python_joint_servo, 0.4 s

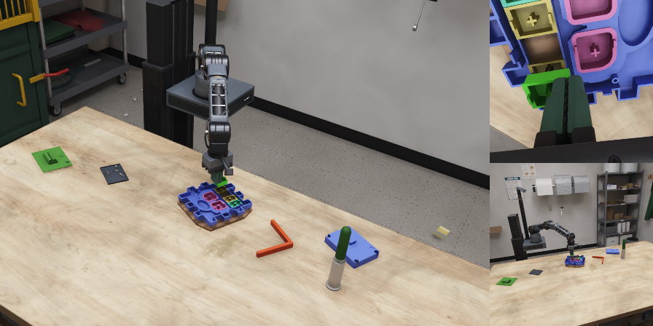R joints 54 67 44 0 69 -29, 430 -507 854, -1 0 -100, -41 -91 0, 1. Torso joints 480. Base. Camera 1252 -1846 1964, -39 74 -55, 85 51 8
arm.servo_j([0.939, 1.174, 0.772, -0.009, 1.203, -0.514])
arm.gripper.move(0.001)
torso.move(0.480)
base.move(0.000, 0.000, 0.000)

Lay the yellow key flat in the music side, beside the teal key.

arm.servo_j([0.912, 1.282, 0.587, 0.001, 1.282, -0.481])
arm.gripper.move(0.000)
